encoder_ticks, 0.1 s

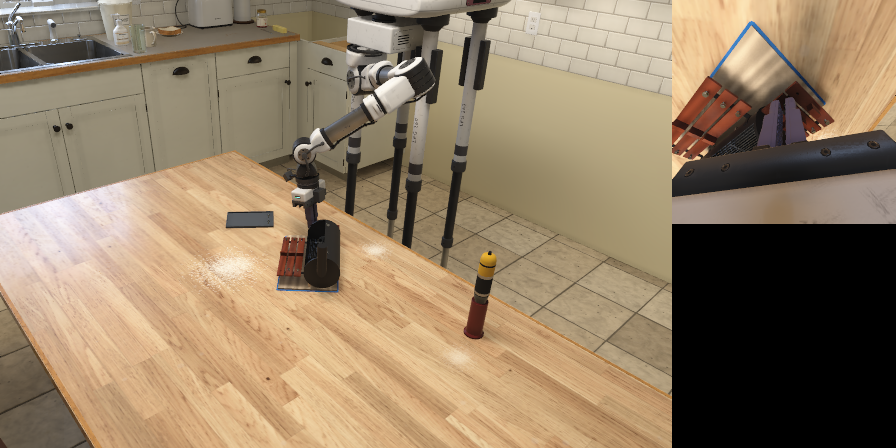R joints -72 108 119 114 89 63 35, 635 206 65, -4 14 -99, -95 -30 0, 6. Torso joints 666. Base. Camera 1571 1298 891, -60 -63 -50, -74 67 4
1229,3277,3406,3344,3062,2766,2443,6,666,0,0,2048

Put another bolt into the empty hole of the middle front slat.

1245,3281,3411,3347,3076,2785,2420,4,665,0,0,2048
